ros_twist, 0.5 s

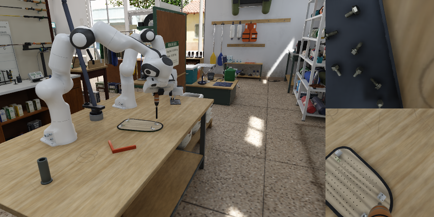R 498 45 235, -45 38 -81, 66 75 -2, 33. L 358 655 26, 0 0 -100, -98 -21 0, 12. Camera 1134 -1221 605, -40 86 -32, 91 42 -2

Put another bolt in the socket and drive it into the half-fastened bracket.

right_twist: {linear: {x: 0.000, y: 0.000, z: 0.000}, angular: {x: 0.00, y: 0.00, z: 0.00}}
right_gripper: {position: 0.023}
left_twist: {linear: {x: -0.003, y: 0.013, z: 0.006}, angular: {x: 0.00, y: 0.00, z: 0.00}}
left_gripper: {position: 0.009}
